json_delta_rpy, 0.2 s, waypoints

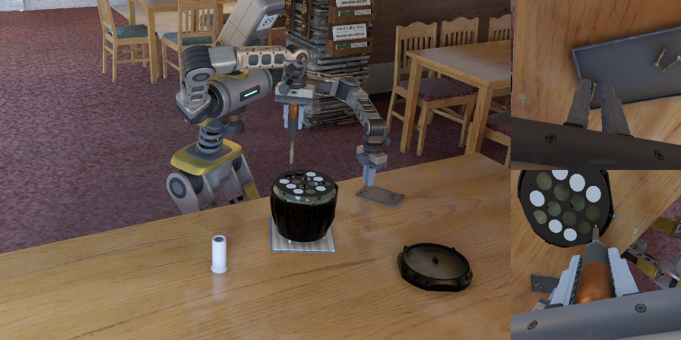R 375 -147 342, 0 0 -100, -93 -37 0, 31. L 491 203 44, -1 0 -100, 91 -42 -1, 14. Base. Camera 1213 -1585 991, -50 75 -44, 82 57 2

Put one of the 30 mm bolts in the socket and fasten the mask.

{"right": {"position": {"x": 0.0, "y": 0.0, "z": -4.3}, "grip": 0.00}, "left": {"position": {"x": -0.1, "y": 0.0, "z": 0.1}}}
